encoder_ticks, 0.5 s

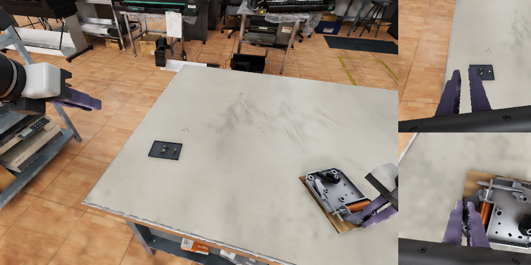R joints 88 80 -111 107 83 -68 -80, 373 -431 796, -1 0 -100, 95 31 -1, 8. L joints 100 76 -88 125 -106 64 56, 514 277 1049, 65 -18 -74, -5 -98 20, 15. Torso joints 354. Base. Camera 151 4 1326, 71 3 -70, 4 -100 0
3046,2961,788,3263,2990,1270,1133,8,3190,2913,1042,3475,840,2774,2683,15,354,0,0,2048

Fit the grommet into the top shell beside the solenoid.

3034,2961,783,3257,2986,1288,1129,0,3191,2909,1042,3472,840,2776,2684,15,354,0,0,2048
